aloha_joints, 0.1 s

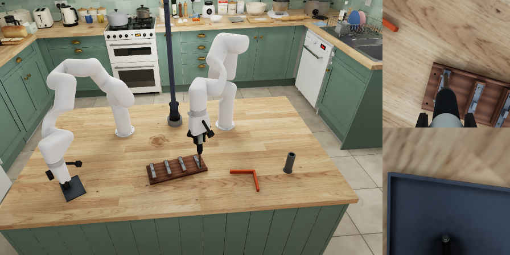R joints -39 26 12 120 -10 35 -149, 515 -562 29, 1 -1 -100, 77 64 0, 8. L joints 30 -5 -2 123 -2 61 59, 456 126 222, 3 2 -100, 49 -87 0, 34. Camera 1444 44 1028, -80 4 -60, 7 100 -3
[0.527, -0.082, -0.035, 2.154, -0.039, 1.058, 1.023, 0.38, -0.678, 0.447, 0.209, 2.095, -0.173, 0.604, -2.608, 0.09]

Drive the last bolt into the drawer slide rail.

[0.526, -0.080, -0.035, 2.168, -0.039, 1.043, 1.024, 0.00, -0.678, 0.449, 0.209, 2.095, -0.175, 0.602, -2.607, 0.10]
